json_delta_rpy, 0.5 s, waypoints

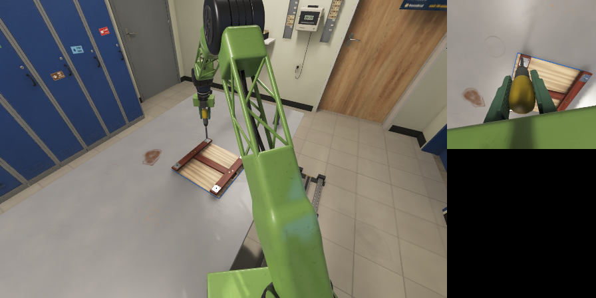R 922 212 184, 3 0 -100, -18 -98 0, 34. Base. Head -5 42. Camera 23 187 748, 74 -7 -67, -9 -100 0

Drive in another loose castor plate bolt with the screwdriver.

{"arm": {"position": {"x": 1.3, "y": 0.0, "z": -1.2}, "rotation": {"roll": -0.1, "pitch": -0.6, "yaw": 0.0}, "grip": 0.21}, "base": {"forward": -0.1, "left": 0.1, "turn_left": 0.0}, "head": {"pan": 0.1, "tilt": 0.1}}
